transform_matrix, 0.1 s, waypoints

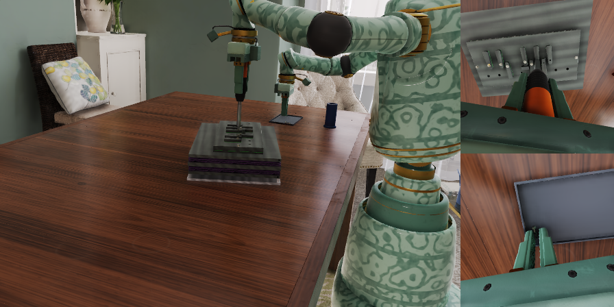R 501 -216 19, 0 1 -100, -6 100 1, 9. L 487 365 201, 0 1 -100, 0 -100 -1, 30. Base. Camera 107 1447 391, 33 -89 -31, -93 -36 4
right matrix: -0.998 -0.063 -0.004 0.501 -0.063 0.998 0.006 -0.216 0.003 0.006 -1.000 0.019; gripper: 0.009
left matrix: 1.000 0.001 0.002 0.487 0.001 -1.000 0.008 0.365 0.002 -0.008 -1.000 0.201; gripper: 0.030
base: 0.000 0.000 0.000

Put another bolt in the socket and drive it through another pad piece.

right matrix: -0.998 -0.063 -0.004 0.501 -0.063 0.998 0.005 -0.217 0.004 0.005 -1.000 0.017
left matrix: 1.000 -0.002 -0.001 0.487 -0.002 -1.000 0.005 0.365 -0.001 -0.005 -1.000 0.198; gripper: 0.000
